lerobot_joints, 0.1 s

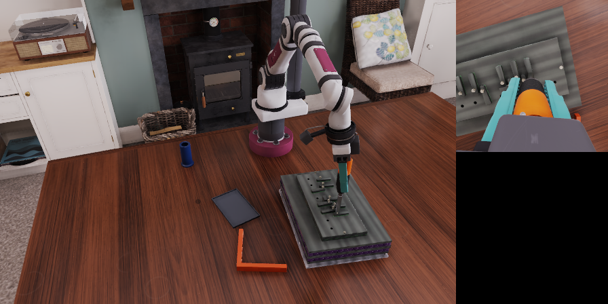R joints 2 36 75 -11 77 -91, 492 20 964, 8 16 -98, 89 -45 0, 30. Camera 1127 -416 1604, -79 17 -59, 25 97 -5
{"j1.pos": 2.2, "j2.pos": 35.9, "j3.pos": 75.1, "j4.pos": -11.4, "j5.pos": 76.6, "j6.pos": -90.7, "grip.pos": 37}

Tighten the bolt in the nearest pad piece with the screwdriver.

{"j1.pos": 2.1, "j2.pos": 36.3, "j3.pos": 75.5, "j4.pos": -11.2, "j5.pos": 75.7, "j6.pos": -90.4, "grip.pos": 0}
